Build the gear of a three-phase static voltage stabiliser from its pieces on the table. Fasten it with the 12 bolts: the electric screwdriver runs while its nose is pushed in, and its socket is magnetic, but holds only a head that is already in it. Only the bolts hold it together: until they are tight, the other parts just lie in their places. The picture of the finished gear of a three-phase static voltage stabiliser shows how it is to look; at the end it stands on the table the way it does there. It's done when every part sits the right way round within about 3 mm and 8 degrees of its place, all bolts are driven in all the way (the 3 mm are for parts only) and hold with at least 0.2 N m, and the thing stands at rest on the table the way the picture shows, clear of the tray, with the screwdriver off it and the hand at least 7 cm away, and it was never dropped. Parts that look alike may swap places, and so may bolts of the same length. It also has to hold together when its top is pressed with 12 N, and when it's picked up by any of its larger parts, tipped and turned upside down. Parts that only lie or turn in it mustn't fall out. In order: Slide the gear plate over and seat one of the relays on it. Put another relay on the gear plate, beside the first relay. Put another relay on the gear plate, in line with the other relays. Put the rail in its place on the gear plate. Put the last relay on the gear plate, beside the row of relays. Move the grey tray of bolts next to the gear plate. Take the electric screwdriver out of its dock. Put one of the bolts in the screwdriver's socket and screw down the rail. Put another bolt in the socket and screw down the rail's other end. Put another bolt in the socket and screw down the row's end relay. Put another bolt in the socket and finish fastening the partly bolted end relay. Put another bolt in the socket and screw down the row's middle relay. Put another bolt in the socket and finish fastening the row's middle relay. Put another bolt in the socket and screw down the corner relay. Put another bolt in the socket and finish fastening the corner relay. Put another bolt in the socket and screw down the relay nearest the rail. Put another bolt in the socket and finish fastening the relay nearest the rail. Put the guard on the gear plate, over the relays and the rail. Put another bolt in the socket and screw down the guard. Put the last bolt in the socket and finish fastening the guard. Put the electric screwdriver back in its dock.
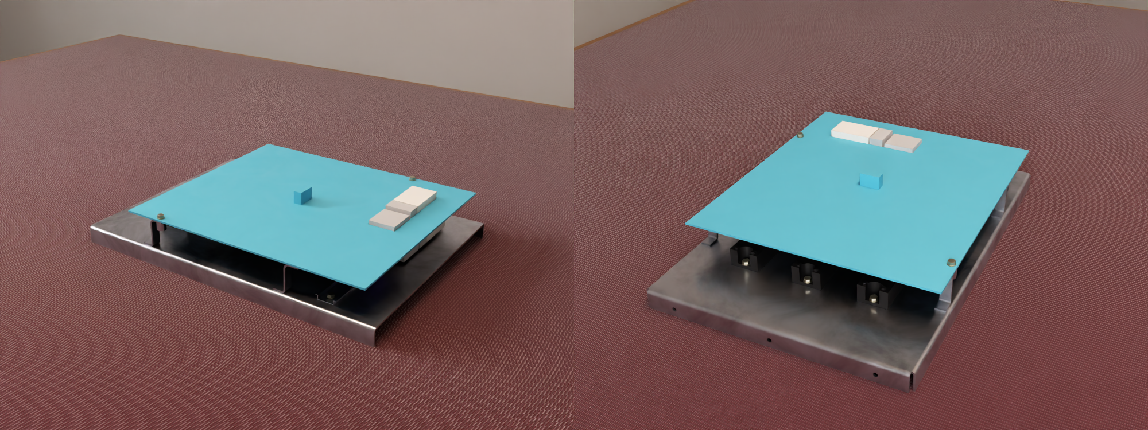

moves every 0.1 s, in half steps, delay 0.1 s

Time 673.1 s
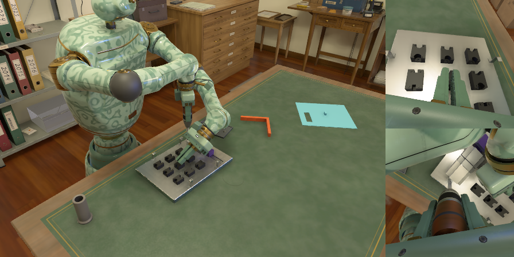C534 R497659499501600498514497401038e454594442 L488682459431558456445500584006e503632549

hold
hold
hold
hold
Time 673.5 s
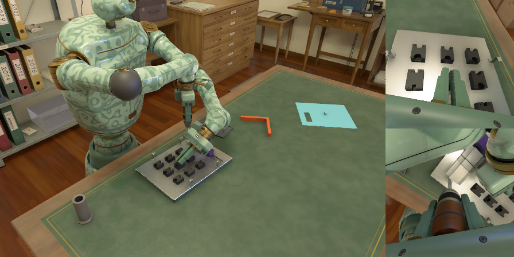C534 R497659499501600497514497401038e454593442 L488682459431558456445500584006e503632549

R498508504
hold
hold
R500508504
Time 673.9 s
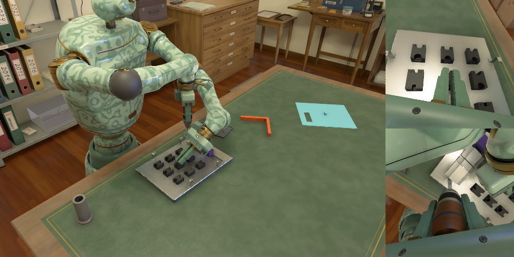C534 R497659499501600497514497401038e454594442 L488682459431558456445500584006e503632549

hold
hold
hold
hold
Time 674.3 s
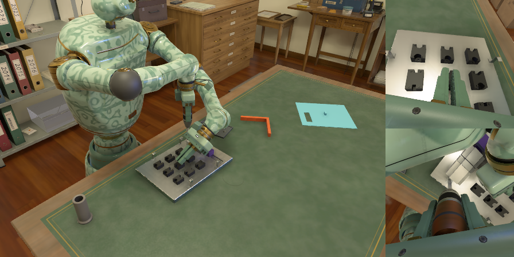C534 R497659499500600498514498401038e454594442 L488682459431558456445500584006e503632549

hold
hold
hold
hold
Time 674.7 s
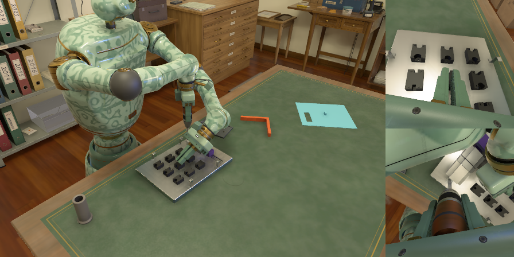C534 R497659499501600498514497401038e454594442 L488682459431558456445500584006e503632549

hold
hold
hold
hold
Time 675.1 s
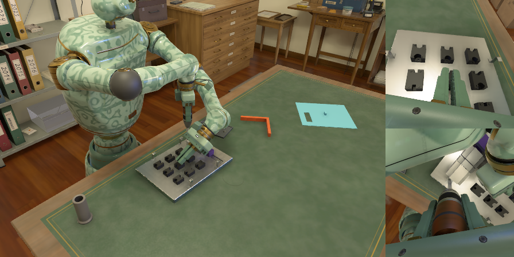C534 R497659499501600497514497401038e454594442 L488682459431558456445500584006e503632549

hold
hold
Le498508500
Re498504496
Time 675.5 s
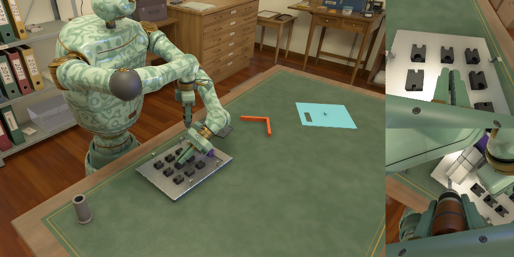C534 R497659499500600498514498401038e454594442 L488682459431558456445500584006e503632549

hold
R498508504
hold
hold
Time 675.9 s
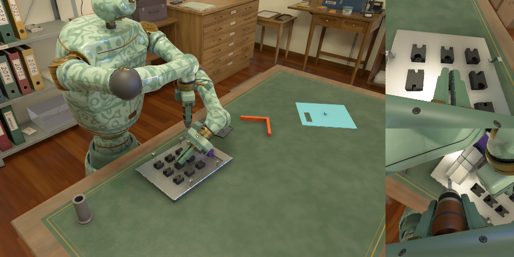C534 R497659499501600497514497401038e454593442 L488682459431558456445500584006e503633549

hold
hold
hold
hold
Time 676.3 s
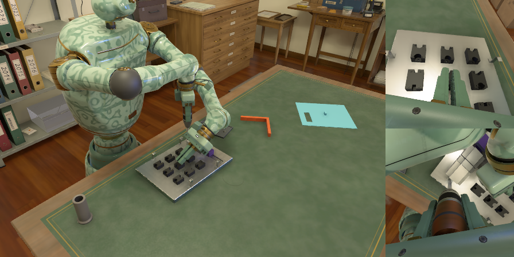C534 R497659499501600497514497401038e454593442 L488682459431558456445500584006e503633549

hold
hold
hold
hold
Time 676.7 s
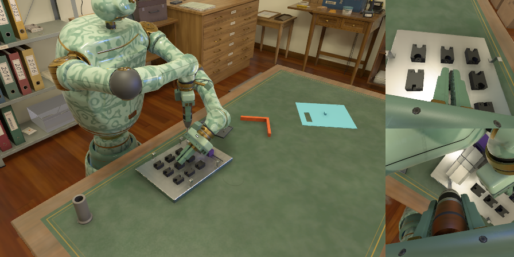C534 R497659499501600497514497401038e454593442 L488682459431558455445500584006e503633549

hold
hold
hold
R500512502
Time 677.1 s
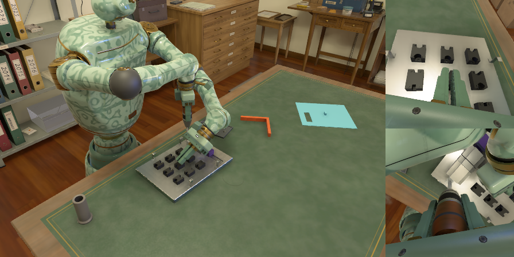C534 R496659499501600498514498401038e454593442 L488682459431558456445500584006e503633549

R500508504
hold
hold
hold
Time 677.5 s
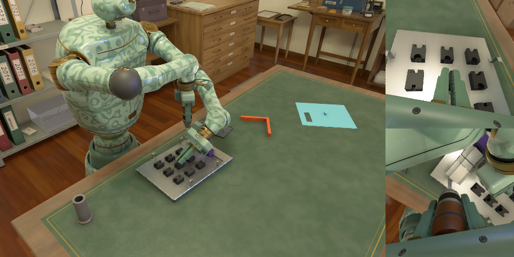C534 R496659499501600497514497401038e454593442 L488682459431558456445500584006e503633549

hold
hold
hold
hold
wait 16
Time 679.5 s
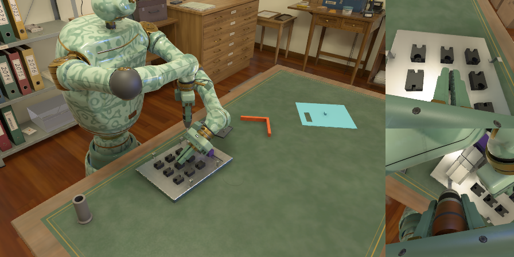C534 R496659499500600497514497401038e454593442 L488682459431558456445500584006e503633549

hold
hold
hold
hold
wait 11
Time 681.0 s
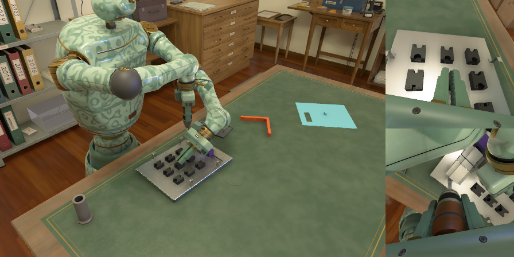C534 R496659499500600497514497401038e454593442 L488682459431558456445500584006e503633549

hold
hold
hold
hold
hold
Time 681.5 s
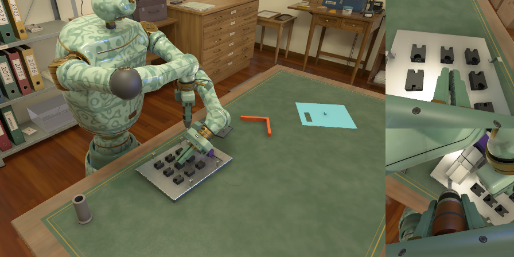C534 R496659499500600497514497401038e454593443 L488682459431558456445500584006e503633549

hold
hold
hold
hold
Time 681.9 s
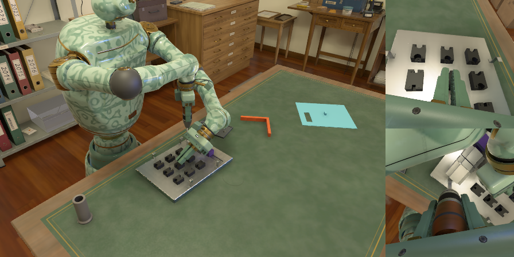C534 R497659499500600497514497401038e454593443 L488682459431558456445500584006e503633549

hold
hold
hold
hold
hold
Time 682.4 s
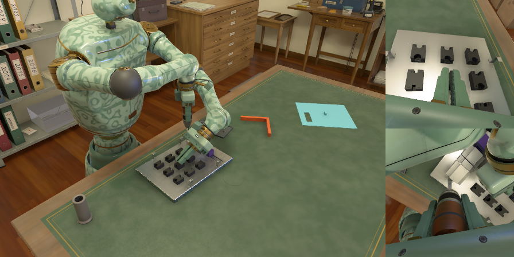C534 R497659499501600497514497401038e454593443 L488682459431558456445500584006e503633549

hold
hold
hold
hold
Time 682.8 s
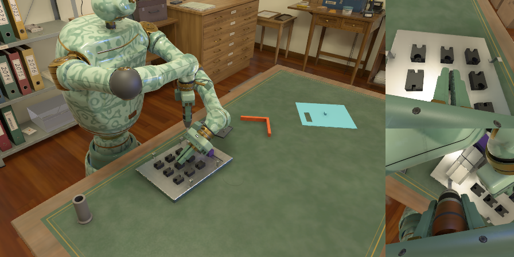C534 R497659499501600497514497401038e454593442 L488682459431558456445500584006e503633549

hold
R500508502
hold
hold
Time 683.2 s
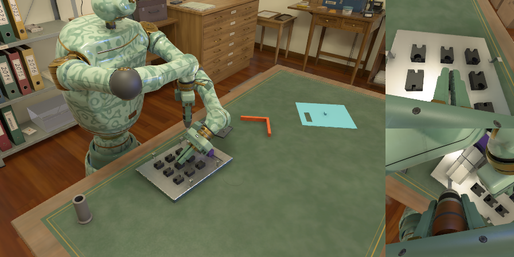C534 R497659499501600498514498401038e454593442 L488682459431558456445500584006e503633549

hold
hold
hold
hold
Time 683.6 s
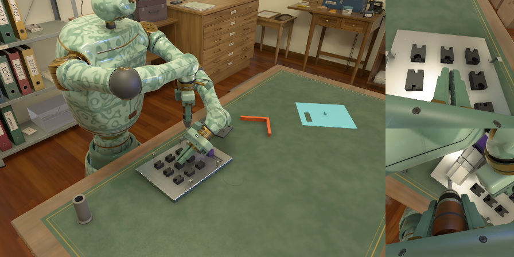C534 R497659499501600497514497401038e454593442 L488682459431558456445500584006e503633549

hold
hold
R496508502
R494506502
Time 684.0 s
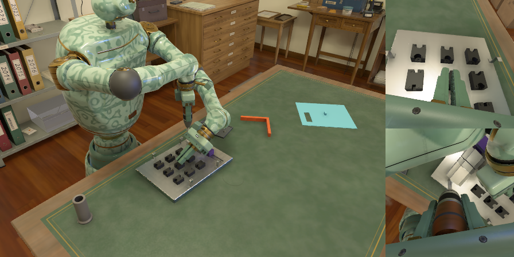C534 R497659499502600498514498401038e454593442 L488682459431558455445500584006e503633549

R496504502
R496502502
R496500502
R494500504
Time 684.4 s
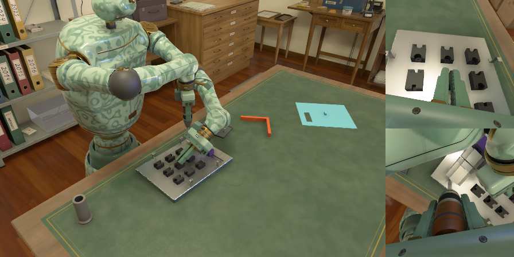C534 R497658499502600498514498401038e454593442 L488682459431558456445500584006e503633549

hold
R496502502
R496502502
hold
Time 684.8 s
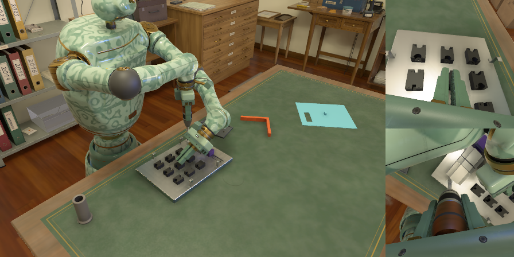C534 R497658499502600499514498401038e454593442 L488682459431558456445500584006e503633549

hold
hold
hold
hold
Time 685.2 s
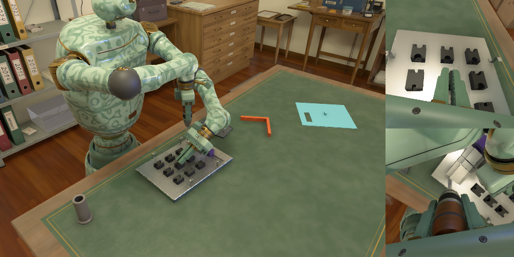C534 R497658499502600499514498401038e454593442 L488682459431558456445500584006e503633549

hold
hold
hold
hold
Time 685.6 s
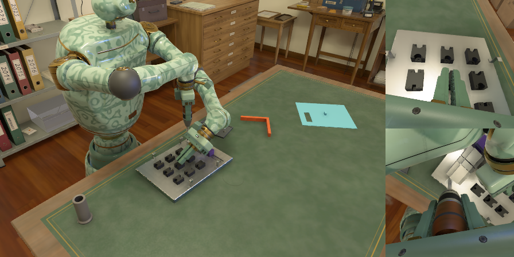C534 R497658499502600499514498401038e454593442 L488682459431558456445500584006e503633549

hold
hold
hold
hold
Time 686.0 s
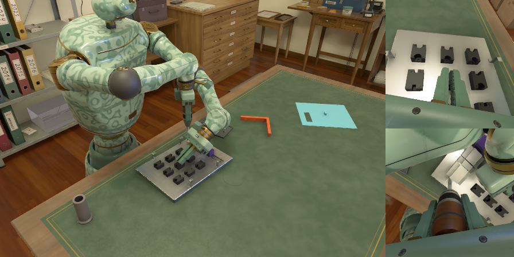C534 R497658499502600499514498401038e454593442 L488682459431558456445500584006e503633549

hold
hold
hold
hold
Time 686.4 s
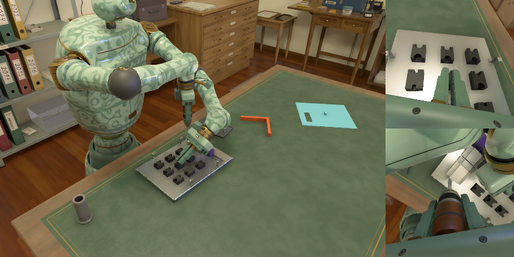C534 R497658499502600498514498401038e454593442 L488682459431558456445500584006e503633549

hold
hold
hold
hold
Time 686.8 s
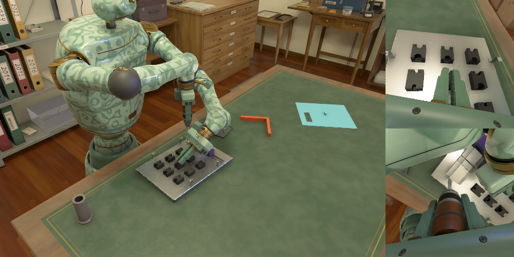C534 R497658499502600499514498401038e454593442 L488682459431558456445500584006e503633549

hold
hold
hold
hold
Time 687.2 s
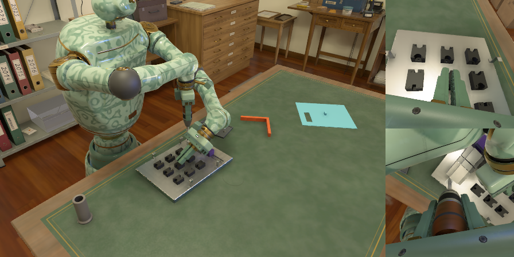C534 R497658499502600498514498401038e454593442 L488682459431558456445500584006e503633549

hold
hold
hold
hold
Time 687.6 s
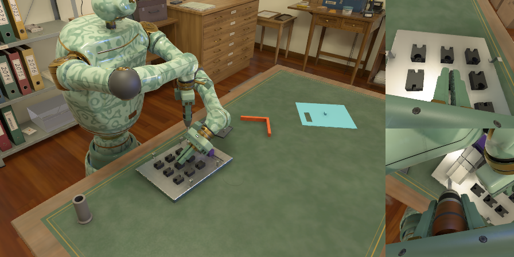C534 R497658499502600498514498401038e454593442 L488682459431558456445500584006e503633549

hold
hold
hold
hold
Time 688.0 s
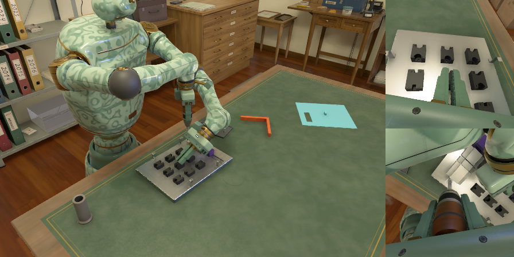C534 R497658499502600498514498401038e454593442 L488682459431558456445500584006e503633549

hold
hold
hold
hold
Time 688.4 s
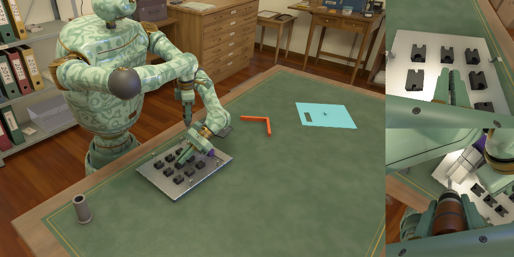C534 R497658499502600498514498401038e454593442 L488682459431558455445500584006e503633549

hold
hold
hold
hold
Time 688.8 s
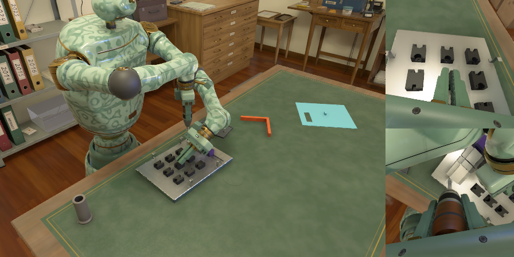C534 R497658499502600498514498401038e454593442 L488682459431558456445500584006e503633549

hold
hold
hold
hold
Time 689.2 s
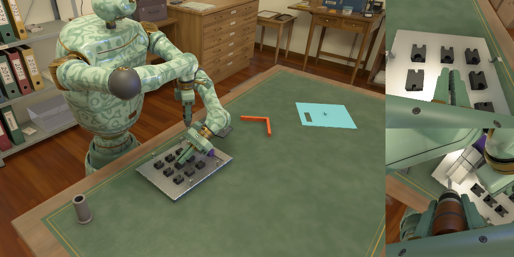C534 R497658499502600498514498401038e454593442 L488682459431558456445500584006e503633549

hold
hold
hold
hold
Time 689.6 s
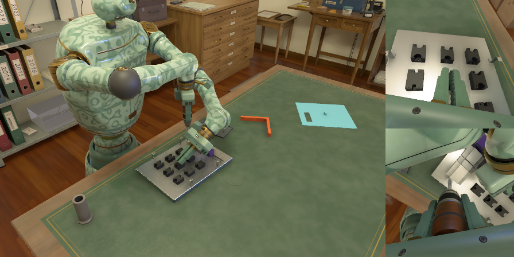C534 R497658499502600498514498401038e454593442 L488682459431558456445500584006e503633549

R498502502
R498500500
R500500500
hold
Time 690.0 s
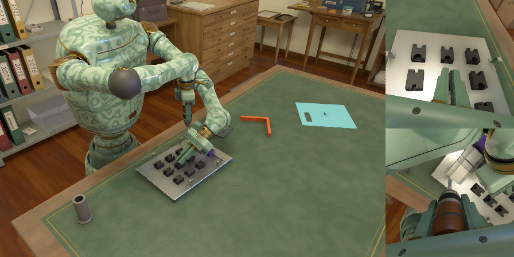C534 R497657499501600499514499401038e454593442 L488682459431558455445500584006e503633549

hold
hold
hold
hold
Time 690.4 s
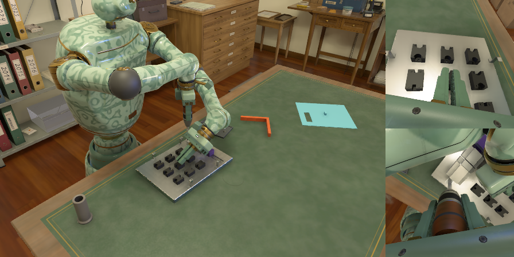C534 R497658499501600499514499401038e454593442 L488682459431558456445500584006e503633549

hold
hold
hold
hold
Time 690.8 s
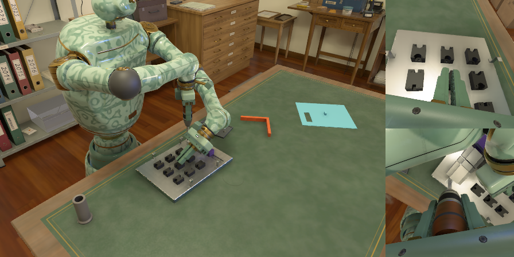C534 R497658499501600499514499401038e454593442 L488682459431558456445500584006e503633549

hold
R498500500
hold
hold
